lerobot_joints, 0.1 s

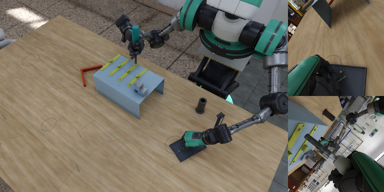R joints 24 35 30 116 106 -85 -133, 506 -290 258, 91 40 -10, -42 90 -15, 0, tips 15 50 120, 23 45 124, 5 37 118, -10 39 72, -22 38 70. L joints 67 31 -44 73 80 -75 -49, 619 128 13, 0 -1 -100, -28 96 0, 0, tips 18 -39 107, 19 -52 107, 6 -44 67, -10 -42 60, -21 -40 54. Torso joints 157. Base. Camera 1146 260 1013, -50 -38 -78, -60 80 -1
{"right_j1.pos": 23.8, "right_j2.pos": 34.7, "right_j3.pos": 30.4, "right_j4.pos": 116.3, "right_j5.pos": 106.2, "right_j6.pos": -85.5, "right_j7.pos": -132.5, "right_grip.pos": 0, "right_thumb_x.pos": 15.4, "right_thumb_y.pos": 50.5, "right_thumb_z.pos": 120.1, "right_index_x.pos": 23.4, "right_index_y.pos": 45.2, "right_index_z.pos": 123.8, "right_middle_x.pos": 4.8, "right_middle_y.pos": 36.8, "right_middle_z.pos": 118.4, "right_ring_x.pos": -9.6, "right_ring_y.pos": 39.1, "right_ring_z.pos": 72.3, "right_little_x.pos": -22.1, "right_little_y.pos": 37.5, "right_little_z.pos": 69.6, "left_j1.pos": 66.7, "left_j2.pos": 30.9, "left_j3.pos": -44.5, "left_j4.pos": 73.1, "left_j5.pos": 80.2, "left_j6.pos": -75.5, "left_j7.pos": -48.8, "left_grip.pos": 0, "left_thumb_x.pos": 17.6, "left_thumb_y.pos": -38.9, "left_thumb_z.pos": 106.6, "left_index_x.pos": 19.2, "left_index_y.pos": -51.8, "left_index_z.pos": 107.4, "left_middle_x.pos": 6.0, "left_middle_y.pos": -44.1, "left_middle_z.pos": 66.9, "left_ring_x.pos": -10.0, "left_ring_y.pos": -41.7, "left_ring_z.pos": 60.0, "left_little_x.pos": -21.0, "left_little_y.pos": -40.3, "left_little_z.pos": 54.0, "t1.pos": 156.7, "forward.pos": 0.0, "left.pos": 0.0, "turn_left.pos": 0.0}

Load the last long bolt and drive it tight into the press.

{"right_j1.pos": 24.0, "right_j2.pos": 35.1, "right_j3.pos": 30.3, "right_j4.pos": 116.3, "right_j5.pos": 106.3, "right_j6.pos": -85.6, "right_j7.pos": -132.1, "right_grip.pos": 0, "right_thumb_x.pos": 29.4, "right_thumb_y.pos": 75.4, "right_thumb_z.pos": 104.1, "right_index_x.pos": 14.0, "right_index_y.pos": 21.2, "right_index_z.pos": 108.6, "right_middle_x.pos": 3.9, "right_middle_y.pos": 31.6, "right_middle_z.pos": 114.3, "right_ring_x.pos": -9.6, "right_ring_y.pos": 40.2, "right_ring_z.pos": 65.6, "right_little_x.pos": -20.5, "right_little_y.pos": 39.2, "right_little_z.pos": 59.7, "left_j1.pos": 69.6, "left_j2.pos": 28.3, "left_j3.pos": -44.8, "left_j4.pos": 66.3, "left_j5.pos": 84.8, "left_j6.pos": -82.6, "left_j7.pos": -63.4, "left_grip.pos": 0, "left_thumb_x.pos": 18.6, "left_thumb_y.pos": -41.1, "left_thumb_z.pos": 105.4, "left_index_x.pos": 19.2, "left_index_y.pos": -49.6, "left_index_z.pos": 106.1, "left_middle_x.pos": 5.9, "left_middle_y.pos": -44.2, "left_middle_z.pos": 67.2, "left_ring_x.pos": -10.0, "left_ring_y.pos": -41.7, "left_ring_z.pos": 60.0, "left_little_x.pos": -21.2, "left_little_y.pos": -40.5, "left_little_z.pos": 53.3, "t1.pos": 156.8, "forward.pos": 0.0, "left.pos": -0.1, "turn_left.pos": 0.0}
